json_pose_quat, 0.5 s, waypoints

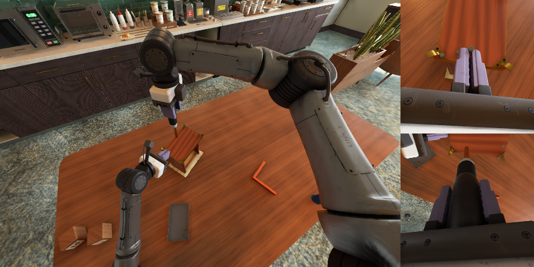R 549 -98 455, 1 1 -100, 73 -69 0, 34. L 534 -22 232, 51 -72 -47, -84 -54 -7, 3. Base. Head -27 54. Camera 225 -33 762, 52 -27 -81, -45 -89 0
{"right": {"position": [0.549, -0.098, 0.455], "rotation": [0.003, -0.918, -0.396, -0.004], "gripper": 0.034}, "left": {"position": [0.534, -0.022, 0.232], "rotation": [0.220, 0.745, -0.425, 0.465], "gripper": 0.003}, "base": [0.000, 0.000, 0.000], "head": [-0.471, 0.942]}

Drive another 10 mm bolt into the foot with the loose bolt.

{"right": {"position": [0.550, -0.097, 0.456], "rotation": [0.003, -0.918, -0.396, -0.005], "gripper": 0.000}, "left": {"position": [0.578, -0.057, 0.264], "rotation": [0.256, 0.742, -0.396, 0.477], "gripper": 0.005}, "head": [-0.473, 0.941]}
